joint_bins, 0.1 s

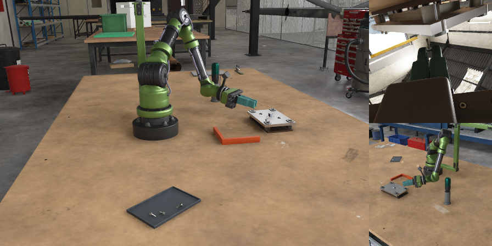R joints -63 50 -23 123 -103 75 -31, 395 64 830, 70 -70 -16, 71 70 1, 6. Camera -70 -1216 1199, 14 94 -32, 99 -15 -2

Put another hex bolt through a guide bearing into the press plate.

129 129 129 127 128 129 128 14
